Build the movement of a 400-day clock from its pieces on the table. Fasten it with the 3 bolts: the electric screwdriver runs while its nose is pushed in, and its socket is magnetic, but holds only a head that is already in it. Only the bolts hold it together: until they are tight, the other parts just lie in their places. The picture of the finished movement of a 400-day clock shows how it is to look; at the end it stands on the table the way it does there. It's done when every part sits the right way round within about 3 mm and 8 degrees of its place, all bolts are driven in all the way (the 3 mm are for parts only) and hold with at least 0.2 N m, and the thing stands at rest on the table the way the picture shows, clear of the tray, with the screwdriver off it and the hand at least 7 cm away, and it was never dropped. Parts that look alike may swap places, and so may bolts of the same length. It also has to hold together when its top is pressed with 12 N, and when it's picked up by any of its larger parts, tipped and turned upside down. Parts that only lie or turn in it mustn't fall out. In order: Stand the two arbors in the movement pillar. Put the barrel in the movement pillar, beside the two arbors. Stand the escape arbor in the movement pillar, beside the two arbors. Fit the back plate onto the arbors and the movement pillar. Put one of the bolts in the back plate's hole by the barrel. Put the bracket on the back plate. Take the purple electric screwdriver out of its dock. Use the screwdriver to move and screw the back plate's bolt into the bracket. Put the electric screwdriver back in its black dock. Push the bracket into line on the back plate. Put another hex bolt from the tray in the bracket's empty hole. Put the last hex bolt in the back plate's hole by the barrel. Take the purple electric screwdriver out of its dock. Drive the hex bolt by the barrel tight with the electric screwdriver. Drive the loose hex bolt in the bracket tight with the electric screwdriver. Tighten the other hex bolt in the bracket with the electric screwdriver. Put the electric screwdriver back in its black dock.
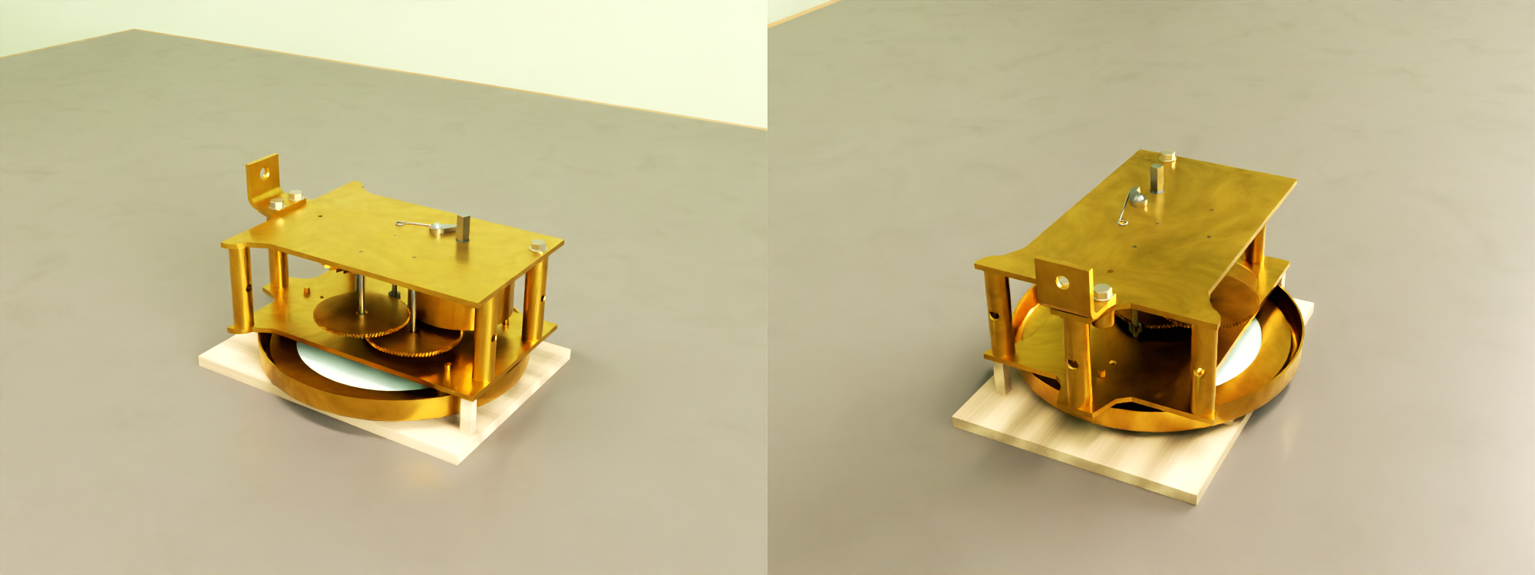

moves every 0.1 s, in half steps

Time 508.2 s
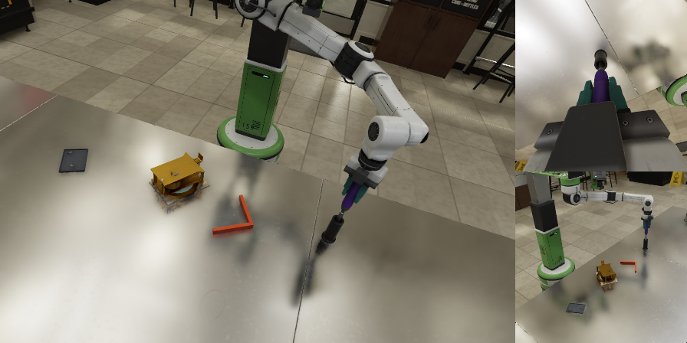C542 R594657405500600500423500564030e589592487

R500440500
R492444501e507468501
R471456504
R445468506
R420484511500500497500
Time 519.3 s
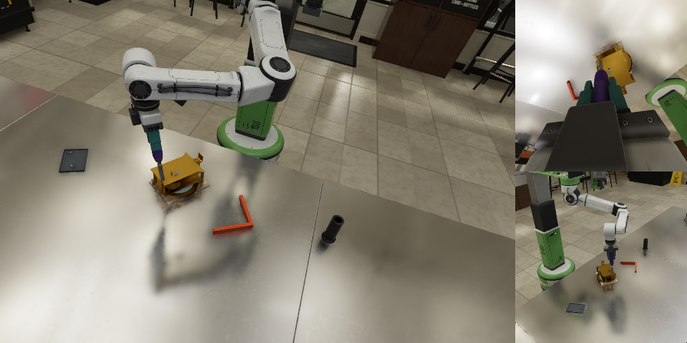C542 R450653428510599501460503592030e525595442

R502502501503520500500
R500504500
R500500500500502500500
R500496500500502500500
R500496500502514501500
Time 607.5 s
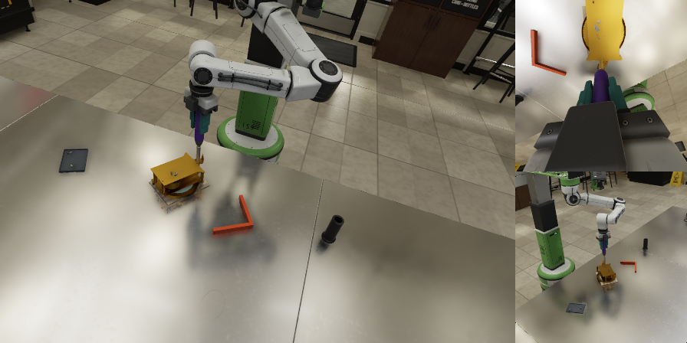C542 R477654455500600499423500564029e560599457

hold
hold
hold
hold
R500502503
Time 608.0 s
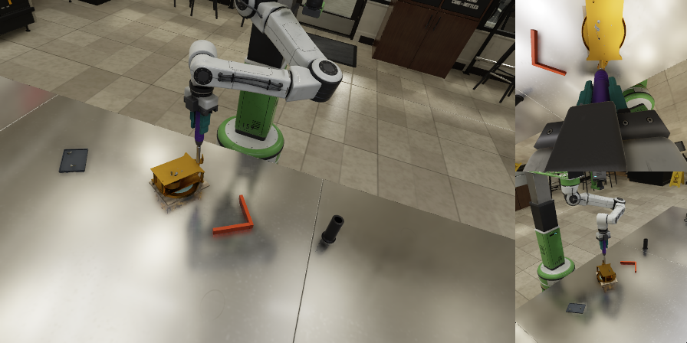C542 R478654455500600499423501564029e560599457

R500498503
R502500501
R502506501
R500508503
R500508506
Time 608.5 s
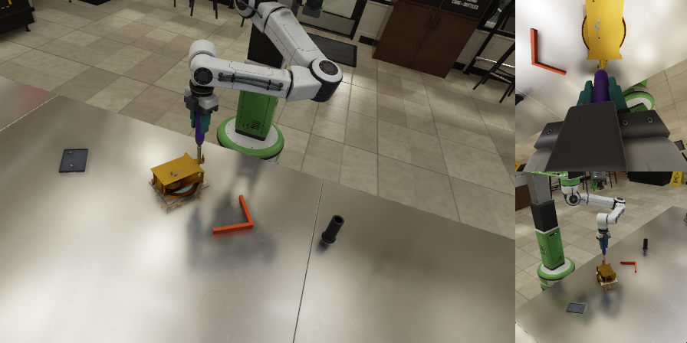C542 R478654455501600500423501564029e560599457

R497506503
R496504499
R498504499
R502506501
hold
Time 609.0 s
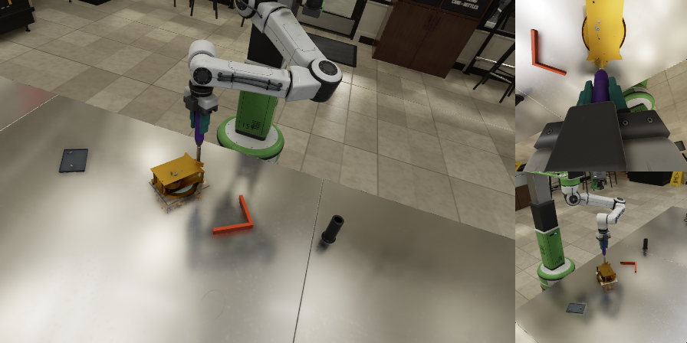C542 R478654455501600500423501564029e560599457

hold
hold
R500506503
hold
R499504502
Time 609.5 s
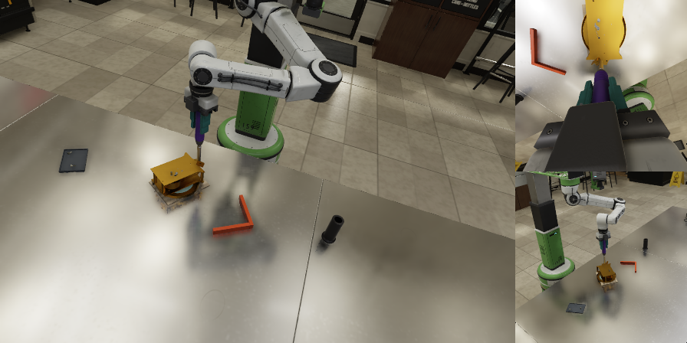C542 R478654455501600500423501564028e559599457

hold
hold
hold
hold
hold
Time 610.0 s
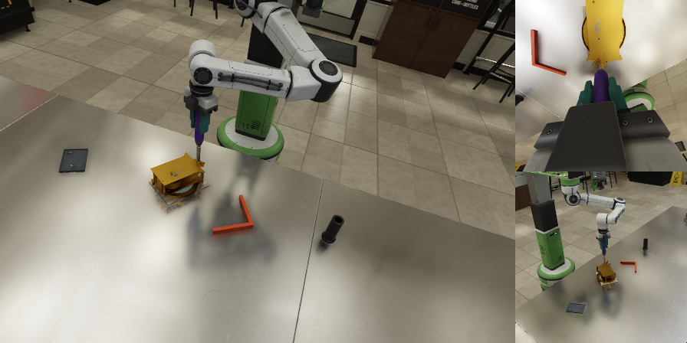C542 R478654455500600499423501564029e560599457

hold
hold
hold
R502504501
R502502501
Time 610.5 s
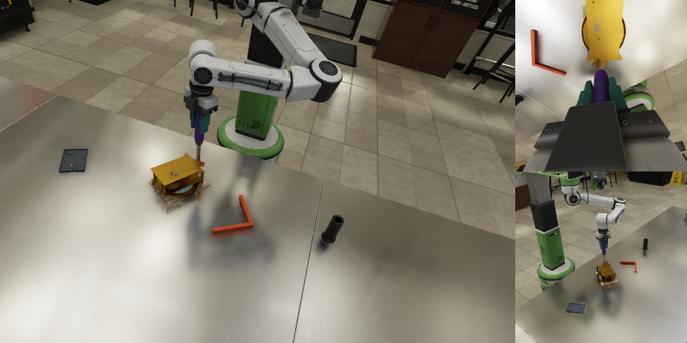C542 R478654455500600499423500564029e560599457

R502498501
R500498503
hold
hold
hold
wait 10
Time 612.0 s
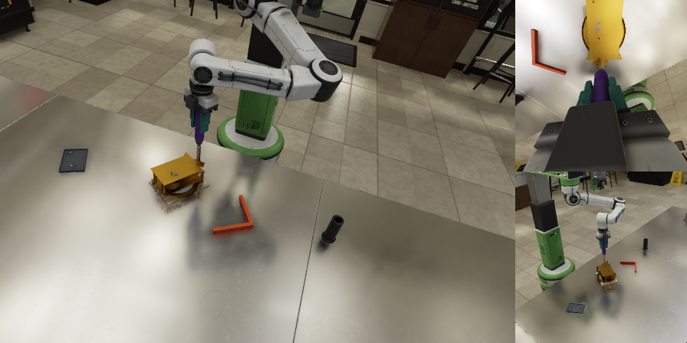C542 R478653455500600500423500564029e560599457

hold
hold
hold
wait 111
R499500502
R499498502
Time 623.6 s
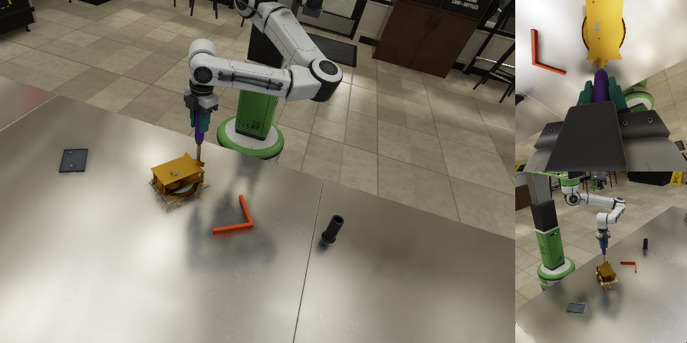C542 R478653455500600500423500564029e559599457

hold
R500496503
hold
hold
hold
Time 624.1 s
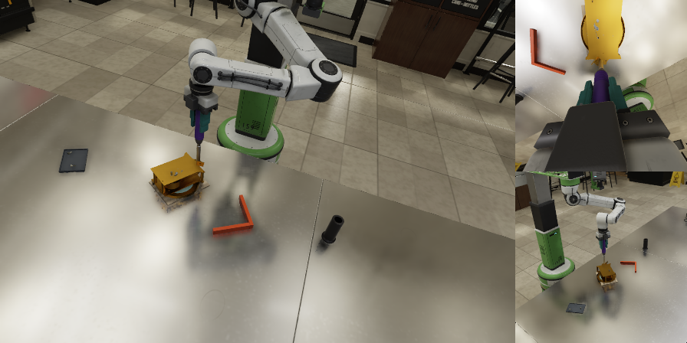C542 R477653455500600500423500564029e559599457

hold
hold
hold
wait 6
R498498499
hold
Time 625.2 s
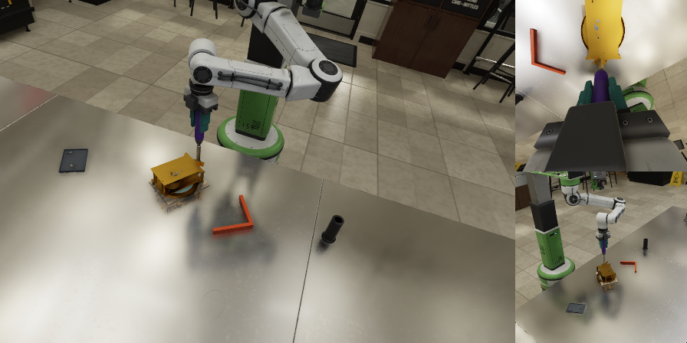C542 R477653455500600500423500564029e559599457

R500500500
hold
R500500500
hold
R500500500
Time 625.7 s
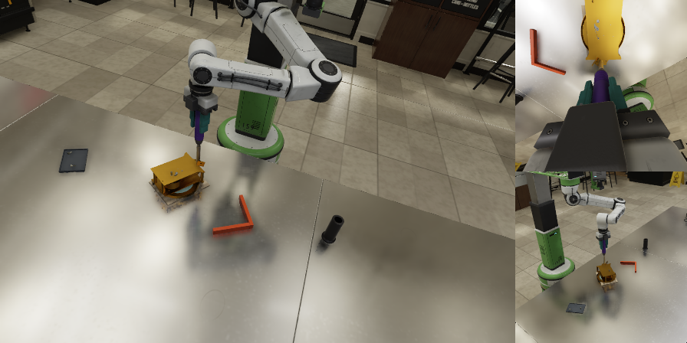C542 R477653455500600501423500564029e559599457

hold
R500498500
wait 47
R500500500
R500504500
R500506500
R500508500
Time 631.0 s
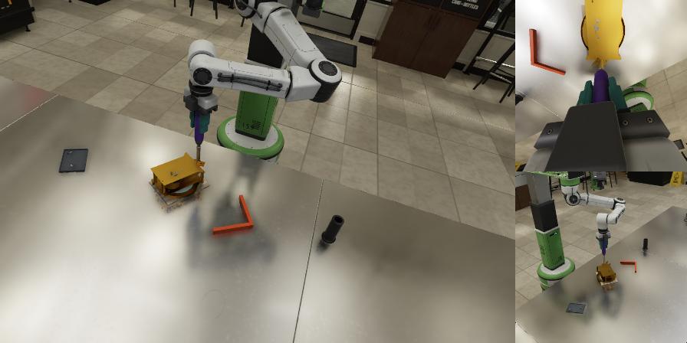C542 R477654455500600501423500564029e559599457

R500508500
R500508500
hold
hold
hold
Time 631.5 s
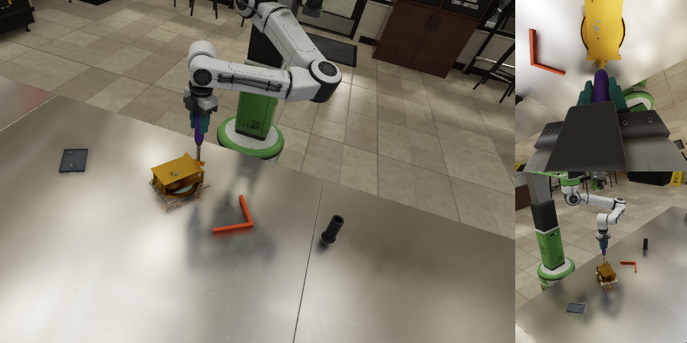C542 R477654455500600501423500564029e559599457

hold
hold
hold
hold
hold
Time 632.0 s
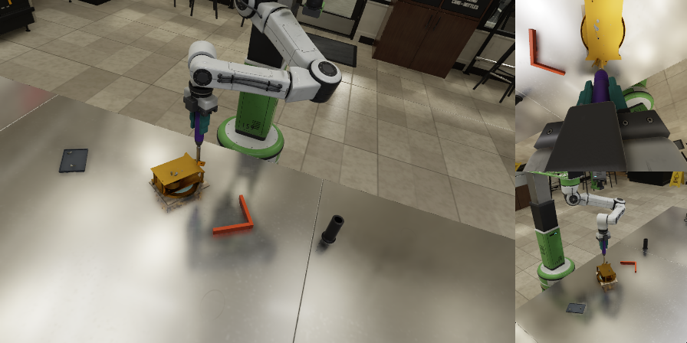C542 R477654455500600501423500564029e559599457

hold
hold
hold
hold
hold
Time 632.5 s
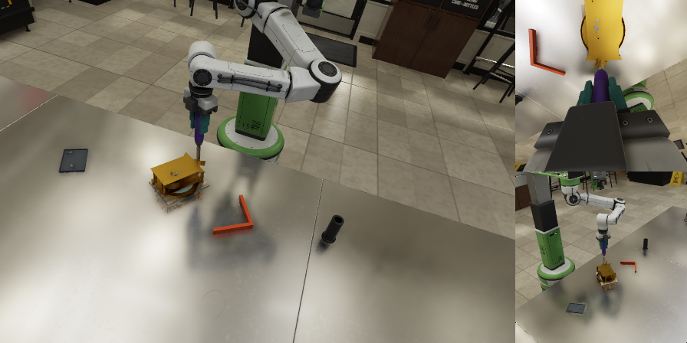C542 R477654455500600501423500564029e559599457

hold
hold
hold
hold
hold
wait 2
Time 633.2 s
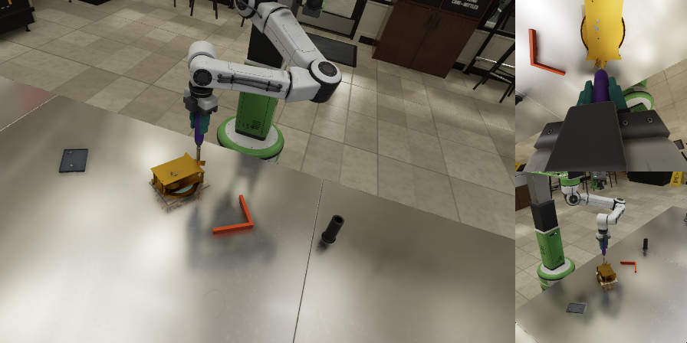C542 R477654455500600501423500564029e559599457

hold
hold
hold
hold
hold
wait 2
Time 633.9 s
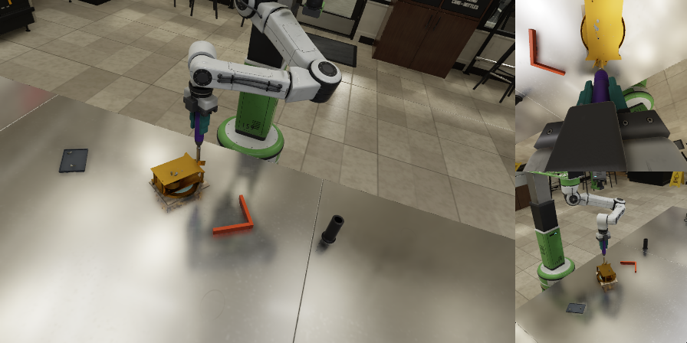C542 R477654455500600501423500564029e559599457

hold
hold
hold
hold
hold
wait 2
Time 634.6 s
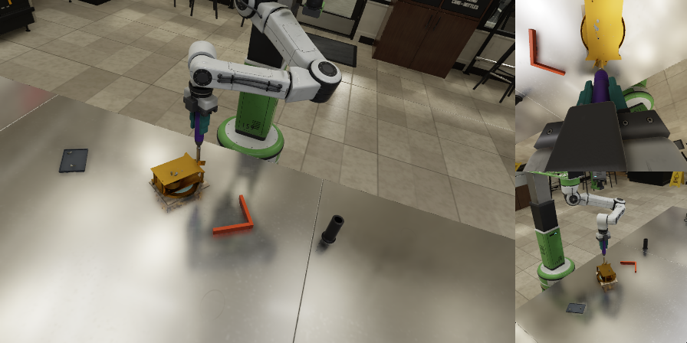C542 R477654455500600501423500564029e559599457

hold
hold
hold
hold
hold
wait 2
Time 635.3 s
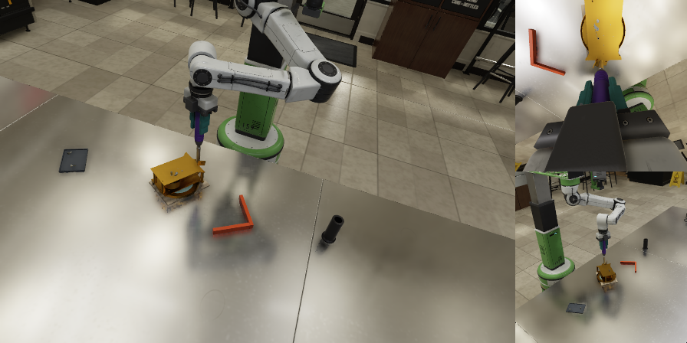C542 R477654455500600501423500564029e559599457

hold
hold
hold
hold
hold
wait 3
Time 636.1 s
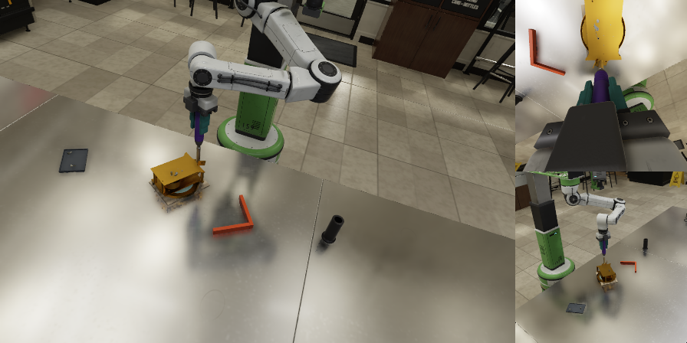C542 R477654455500600501423500564029e559599457

hold
hold
hold
hold
hold
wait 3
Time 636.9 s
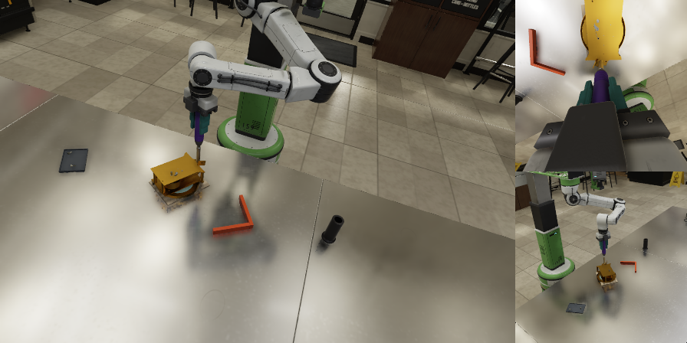C542 R477654455500600501423500564029e559599457

hold
hold
hold
hold
hold
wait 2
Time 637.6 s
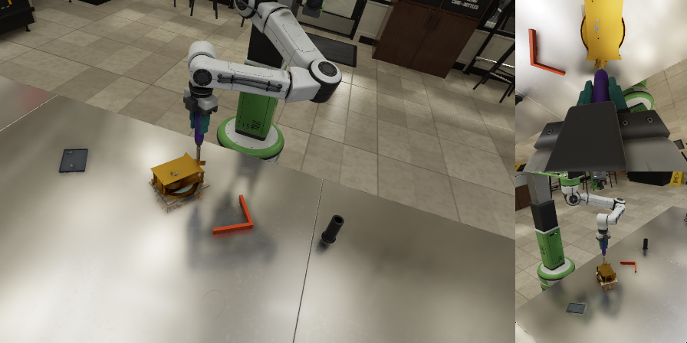C542 R477654455500600501423500564029e559599457

hold
hold
hold
hold
hold
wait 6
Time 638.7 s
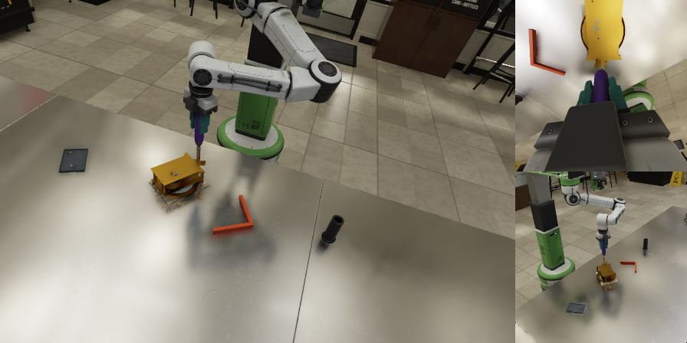C542 R477654455500600501423500564029e559599457

hold
hold
hold
hold
hold
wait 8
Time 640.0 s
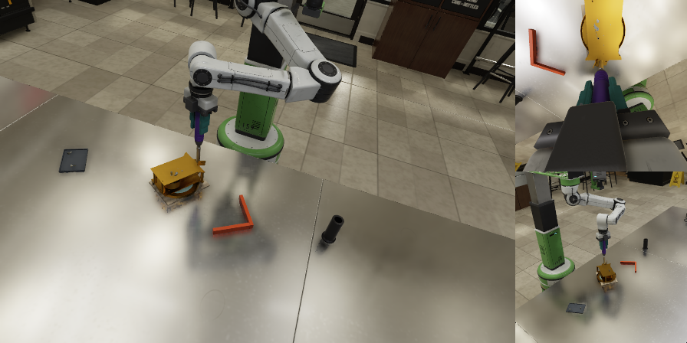C542 R477654455500600501423500564029e559599457

hold
hold
hold
hold
hold
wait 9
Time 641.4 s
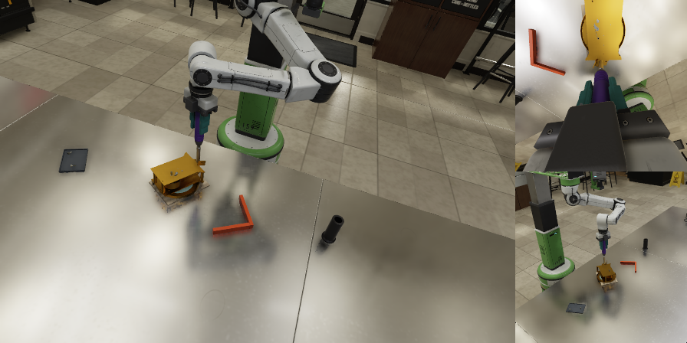C542 R477654455500600501423500564029e559599457

hold
hold
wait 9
R500502500
R500498500
R497496497500500497500
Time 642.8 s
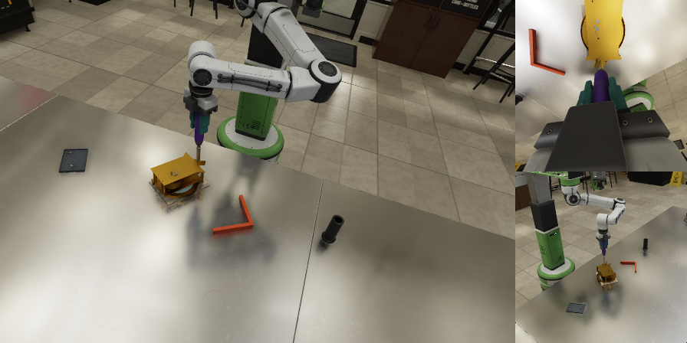C542 R477654455500600501423500564029e559599457

R493500496501500493500
R488500495503500490500
R484500494506500487500
R478502489508500481500e440480460
R472504487509500477500e424462451
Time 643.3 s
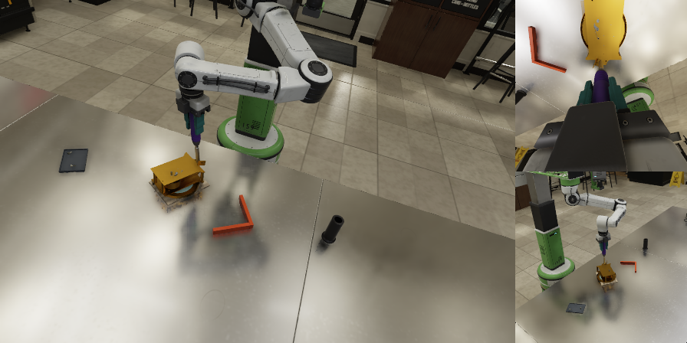C542 R474654453511599505423505564029e549597450

R469506484511500475500e415452452
R469508484511500475500e411452459
R470510485511500475500e415468467
R472510487509500477500e419478476
R475510489510500479500e426478482
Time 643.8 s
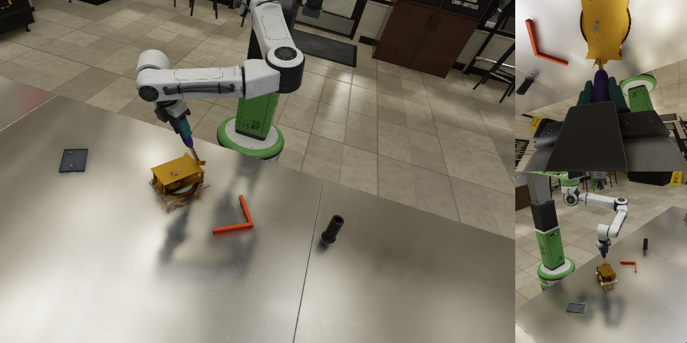C542 R466656449533593516425516565029e527587440

R478508489509502484500e435480487
R484506491505502488500
R488502495501500496500
R493498496
R494498498
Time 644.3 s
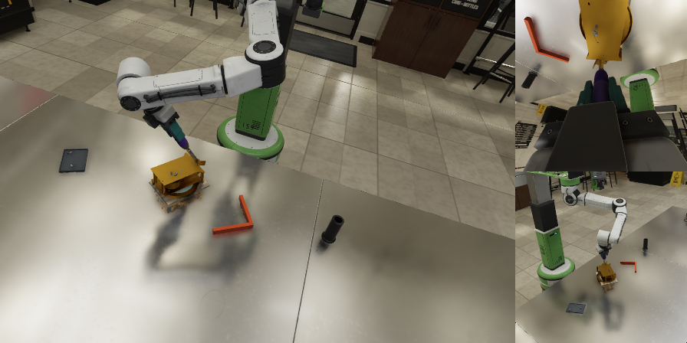C542 R462658447542589520427520566029e517585439

R493496496
R491494495
R491492495
R493488496
R496490499
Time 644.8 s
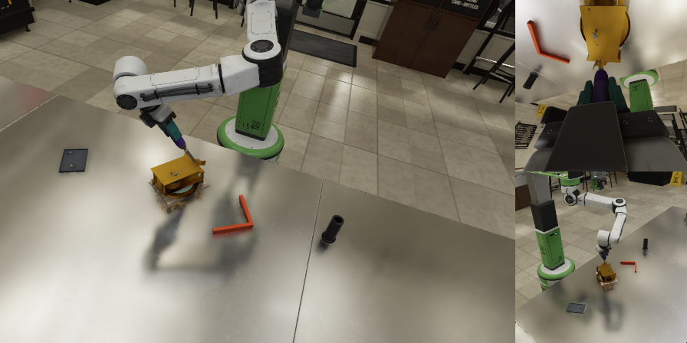C542 R460657446541589520427519566029e515585439

hold
hold
hold
hold
hold
R500496500
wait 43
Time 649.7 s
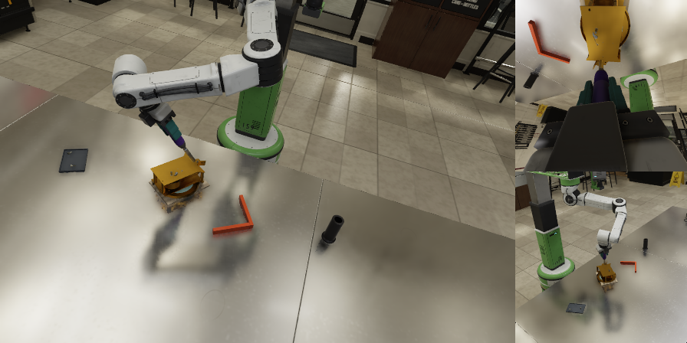C542 R460656446541589520427519566029e515584438

Re502512501
Re505528504
Re506536505
R500492500
R500484500
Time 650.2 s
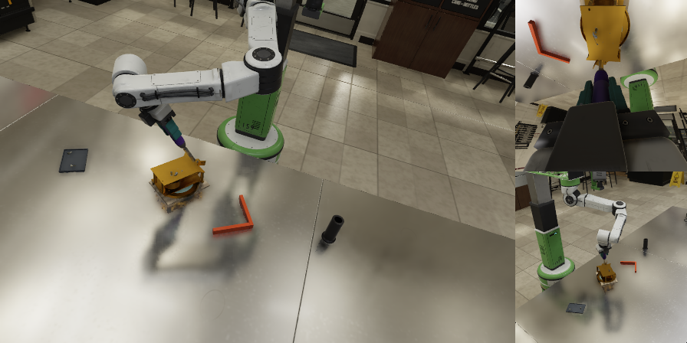C542 R460655446542589520427519566029e516590439

R500472500
R502466501
R517466499
R542472491500500503500
R571482481498500506500
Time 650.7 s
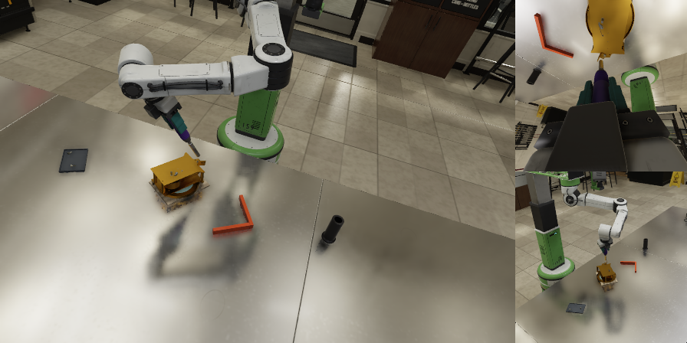C542 R465648445540590519427519566029e521586439

R592490475495500509500
R603492472495500509500
R607492467496500507500
R605492466496500507500
R604494467497500510500e602508555
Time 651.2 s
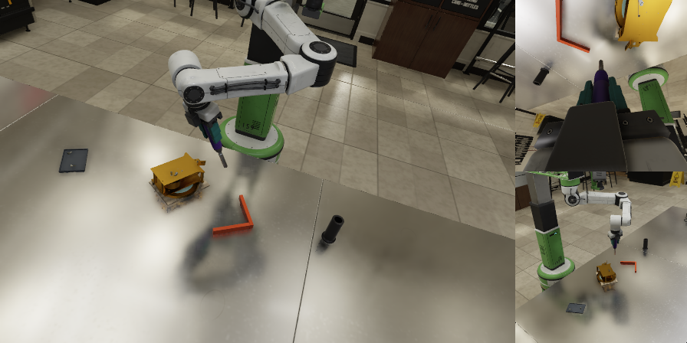C542 R490647437533593516426516565029e550584448

R602492469495500509500
R602492469495500509500e588510564
R604492467495500509500
R607494470495500509500e575510569
R605492471495500509500
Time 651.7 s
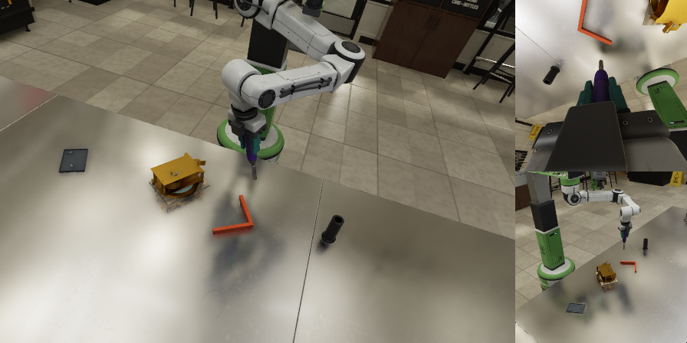C542 R520645428523597511424511565029e573586465

R604492470495500509500
R604490470495500509500e551504564
R603494472495500509500
R601494470495500509500
R602492469495500509500
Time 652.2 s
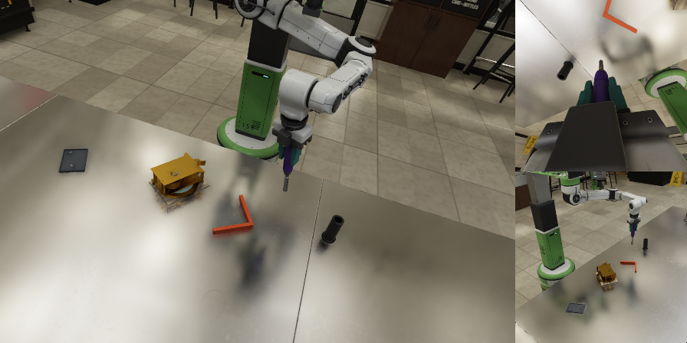C542 R547644420514599507424507564029e586588481

R604490467495500509500
R604490467495500509500e520492532
R602492469494500508500
R602492469494500508500
R602494469495500509500e505494510
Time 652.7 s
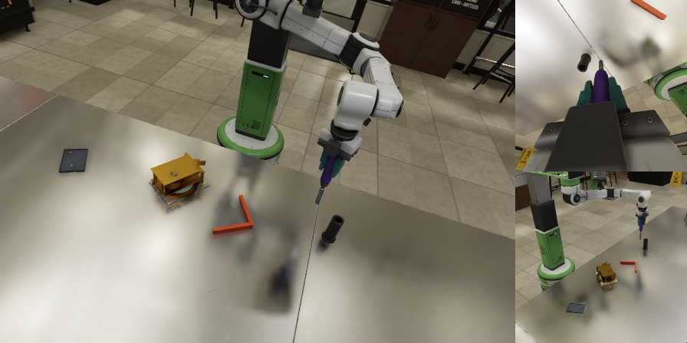C542 R575642411506600502423503564029e591587489

R598494471495500509500
R587494474495500506500
R568502482496500505500
R544510488497500503500
R521518494
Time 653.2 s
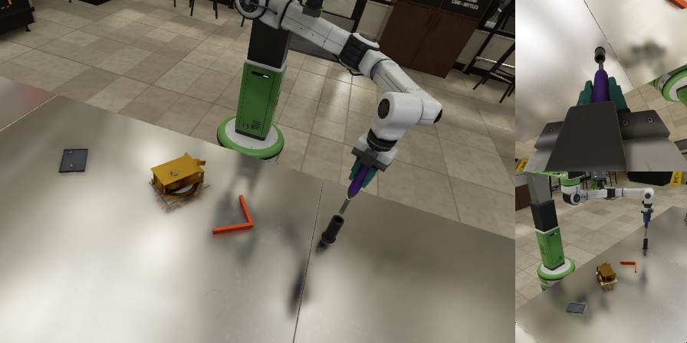C542 R594644406500600499423500564029e590587488

R504516498
hold
hold
hold
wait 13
R500504500
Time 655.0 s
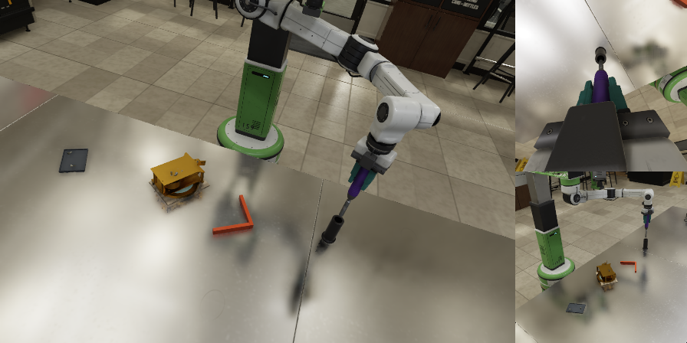C542 R594645406500600499423501564029e590588488

R500516497
R498532499e497512497
R497546500
R499556502
R500560500
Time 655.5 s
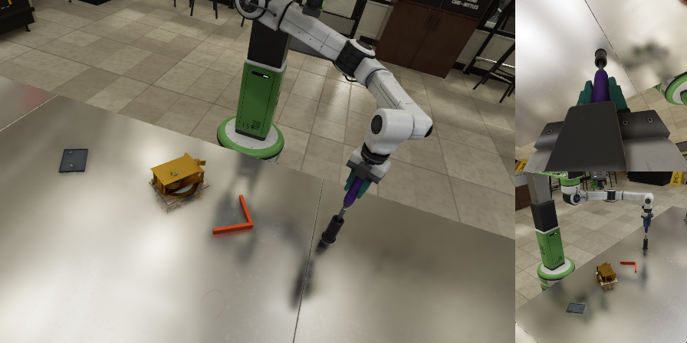C542 R593655405500600499423501564029e589593488

R502560501
R500560500e491526498
R500550500
R500536500
R500520500
